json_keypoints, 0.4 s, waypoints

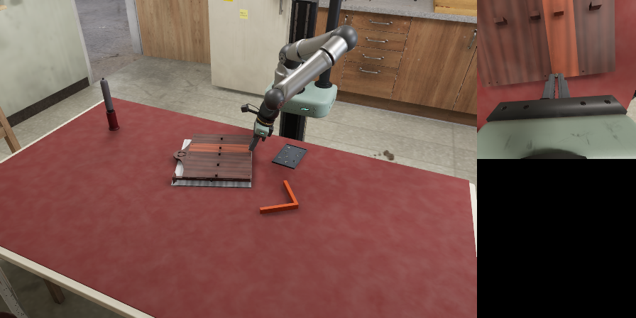R 563 14 813, 12 -32 -94, -95 -32 -1, 6. Base. Camera 1688 443 1616, -75 -32 -58, -40 92 0
{"arm": {"points": [549.5, 52.7, 925.6, 575.8, 18.1, 813.0, 551.1, 9.7, 812.8]}, "base": [0.0, 0.0, 0.000]}

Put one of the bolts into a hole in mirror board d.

{"arm": {"points": [548.5, 52.3, 922.1, 572.8, 17.2, 809.5, 553.9, 10.8, 809.2]}, "base": [0.0, -0.1, 0.000]}
